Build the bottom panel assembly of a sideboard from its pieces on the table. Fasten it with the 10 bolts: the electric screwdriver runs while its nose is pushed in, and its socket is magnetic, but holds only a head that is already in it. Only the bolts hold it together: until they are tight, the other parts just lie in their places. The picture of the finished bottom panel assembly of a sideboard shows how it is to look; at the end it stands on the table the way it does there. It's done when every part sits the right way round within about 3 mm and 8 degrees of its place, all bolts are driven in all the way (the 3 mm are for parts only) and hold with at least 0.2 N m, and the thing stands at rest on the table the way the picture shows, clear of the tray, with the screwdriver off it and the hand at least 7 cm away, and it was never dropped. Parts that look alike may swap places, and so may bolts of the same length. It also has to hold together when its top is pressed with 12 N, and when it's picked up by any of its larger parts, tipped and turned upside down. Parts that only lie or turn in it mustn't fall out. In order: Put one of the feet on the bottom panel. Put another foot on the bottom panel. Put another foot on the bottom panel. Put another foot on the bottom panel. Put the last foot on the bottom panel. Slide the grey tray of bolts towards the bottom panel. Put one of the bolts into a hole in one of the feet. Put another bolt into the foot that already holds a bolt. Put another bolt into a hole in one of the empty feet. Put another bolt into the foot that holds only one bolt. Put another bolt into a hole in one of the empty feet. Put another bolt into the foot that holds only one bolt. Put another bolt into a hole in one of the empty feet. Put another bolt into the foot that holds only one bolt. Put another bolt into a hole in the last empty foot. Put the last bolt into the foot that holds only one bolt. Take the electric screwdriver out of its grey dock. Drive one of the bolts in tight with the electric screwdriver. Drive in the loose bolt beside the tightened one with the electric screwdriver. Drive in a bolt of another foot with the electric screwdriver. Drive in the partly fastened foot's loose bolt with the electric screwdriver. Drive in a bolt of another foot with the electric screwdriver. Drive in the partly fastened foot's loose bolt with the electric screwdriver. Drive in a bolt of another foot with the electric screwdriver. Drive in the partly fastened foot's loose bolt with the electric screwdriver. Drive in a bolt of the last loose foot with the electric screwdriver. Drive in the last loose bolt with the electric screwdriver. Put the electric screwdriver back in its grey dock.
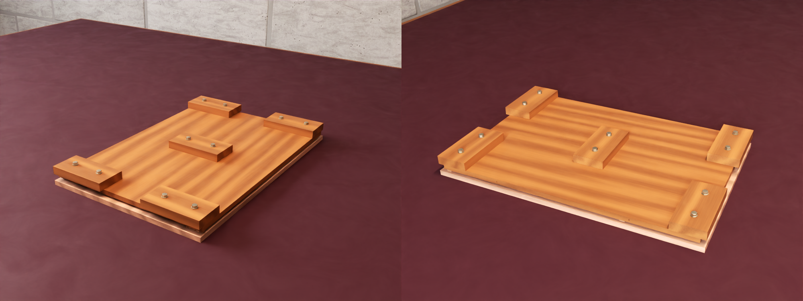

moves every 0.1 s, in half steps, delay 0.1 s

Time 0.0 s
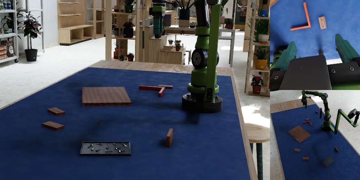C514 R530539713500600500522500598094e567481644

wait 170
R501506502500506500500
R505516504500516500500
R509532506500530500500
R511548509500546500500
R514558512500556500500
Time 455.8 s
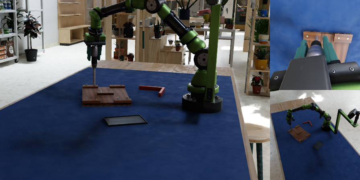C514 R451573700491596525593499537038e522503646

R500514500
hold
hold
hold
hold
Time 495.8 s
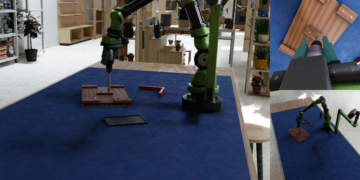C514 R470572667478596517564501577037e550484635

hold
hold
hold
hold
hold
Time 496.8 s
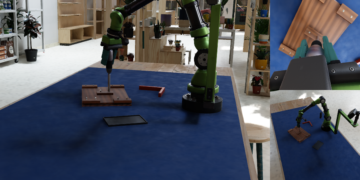C514 R470572667478596517564501577037e550484635

hold
R500512500
hold
hold
hold
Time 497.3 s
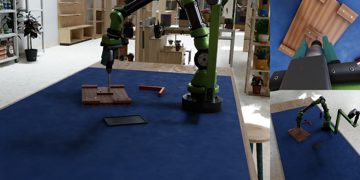C514 R470572667478596517564501577037e549484635

hold
hold
R502512499
hold
hold
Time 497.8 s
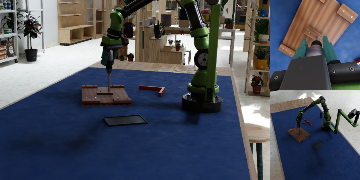C514 R470573667478596517564501577037e549484635

hold
hold
hold
R500512500
hold
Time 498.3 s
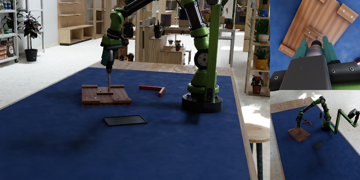C514 R470573667478596517564501577037e549484635

hold
hold
hold
R502512499
hold
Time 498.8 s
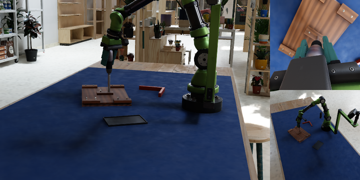C514 R470573667478596517564501577037e549484635

hold
hold
hold
R500512500
hold
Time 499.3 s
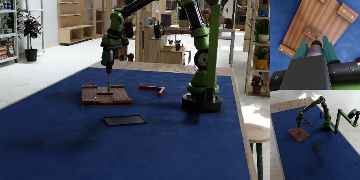C514 R470573667478596517564501577037e549484635

hold
hold
hold
R502512499
hold
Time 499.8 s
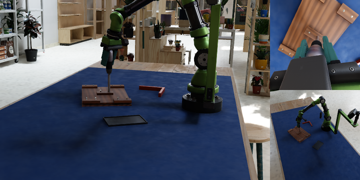C514 R470573667478596517563501578037e549484635

R500512500500502500500
hold
hold
hold
hold
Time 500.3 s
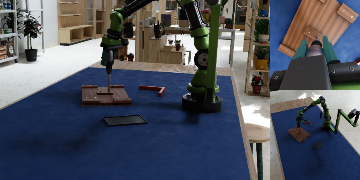C514 R470573667478596517564501577037e549484635

hold
hold
Re494502492
hold
R502512499
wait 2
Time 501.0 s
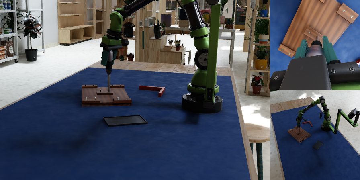C514 R470573667478596517564501577037e549484634

hold
hold
hold
R500506500
R500498500
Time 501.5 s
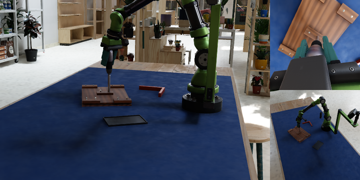C514 R470573667478596517564501577037e549484634

R494496492507500495500
R483500480517500486500
R477504475522500479500
R479504474523500481500
R479506474522500482500
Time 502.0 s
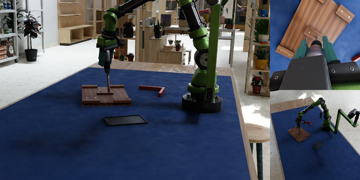C514 R467572663487595528563486576037e543486631

R479510474522500482500
R477512475523500481500
R477516475522500482500
R484508482515500487500
R493494490
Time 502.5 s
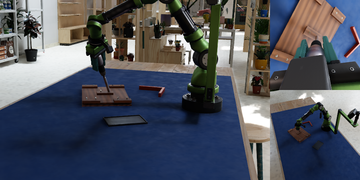C514 R461575656505587550558457569037e530494622

R498480501497498502500
R499472508495494503500
R499474513490490507500
R501480519484484512500
R502482523479480515500
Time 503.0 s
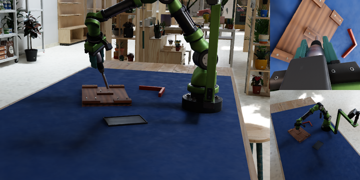C514 R460571657502587549555458572037e532493623

R502484523476478515500
R503486522476478515500
R505490524478478513500
R503494522477480512500
R505498521475480510500
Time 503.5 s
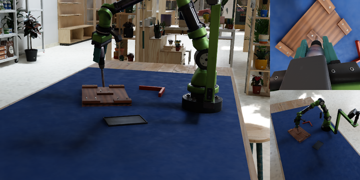C514 R461567664480595524541486590037e544486634

R504498517480482510500
R504498512487488507500
R502498506492494503500
hold
hold
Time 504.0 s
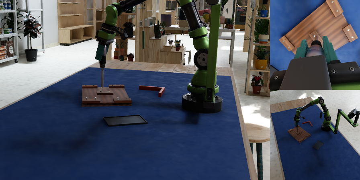C514 R462567667472596508530501595037e546485638

hold
hold
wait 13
R498502494
R493506487
R493508487
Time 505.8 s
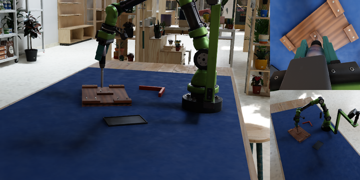C514 R461568666473596508530501595037e546486638

R497506492
R498506497
R499508498
R500506500
R500502500
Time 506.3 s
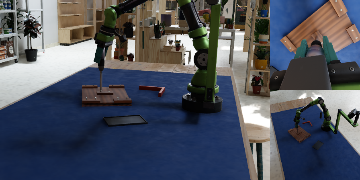C514 R460570665472596508530501595037e545486637

R500502500
R500504500
R500506500
R500508500
R500510500
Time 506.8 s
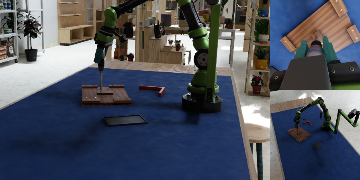C514 R460570665473596508530501595037e545486638

R500510500
hold
hold
hold
hold
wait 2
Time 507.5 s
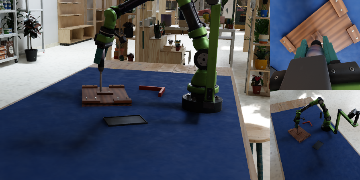C514 R460571665473596508530501595037e544486638

hold
hold
hold
hold
hold
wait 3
